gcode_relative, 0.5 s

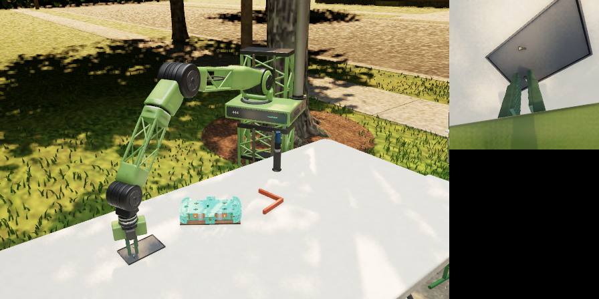R 1074 -59 771, 0 0 -100, -72 70 0, 13. Base. Camera 1864 714 1641, -81 -41 -41, -44 90 -2

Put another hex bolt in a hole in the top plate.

G91 G1 X-0.2 Y-0.1 Z-10.3 A0.0 B0.0 C0.0 S16.2
